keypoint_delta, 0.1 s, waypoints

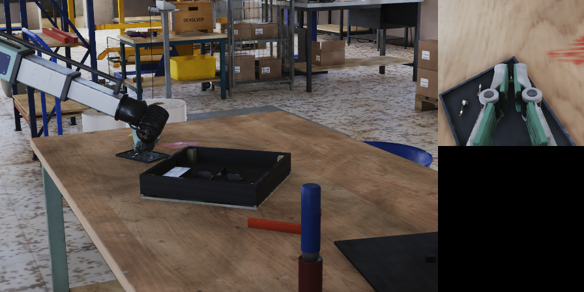R -265 561 2224, -30 53 79, 94 -1 35, 6. Base. Camera 583, -1 25 97, 100 2 0

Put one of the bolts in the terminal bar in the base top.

R501490501504500500492500496 B500500500
